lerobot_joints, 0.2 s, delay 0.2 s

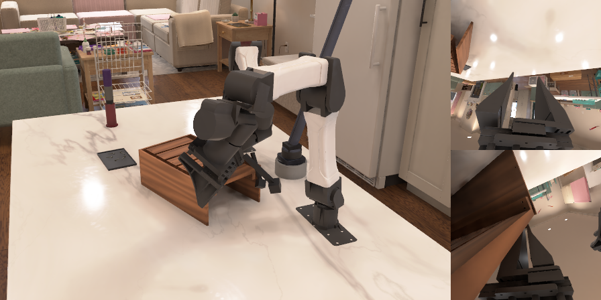R joints 75 29 92 3 151 43, 327 168 890, 95 16 -27, -10 97 20, 6. L joints -24 10 79 73 58 -59, 414 395 957, 46 -38 -81, 65 76 1, 45. Camera 699 1231 1443, -33 -86 -40, -93 36 0
{"right_j1.pos": 74.7, "right_j2.pos": 29.0, "right_j3.pos": 92.3, "right_j4.pos": 2.8, "right_j5.pos": 150.9, "right_j6.pos": 42.9, "right_grip.pos": 8, "left_j1.pos": -24.1, "left_j2.pos": 10.1, "left_j3.pos": 78.6, "left_j4.pos": 73.3, "left_j5.pos": 57.9, "left_j6.pos": -59.3, "left_grip.pos": 61}

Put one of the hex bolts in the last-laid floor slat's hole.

{"right_j1.pos": 74.7, "right_j2.pos": 29.1, "right_j3.pos": 92.5, "right_j4.pos": 2.8, "right_j5.pos": 150.7, "right_j6.pos": 42.8, "right_grip.pos": 2, "left_j1.pos": -24.1, "left_j2.pos": 10.1, "left_j3.pos": 78.5, "left_j4.pos": 73.3, "left_j5.pos": 57.9, "left_j6.pos": -59.3, "left_grip.pos": 61}
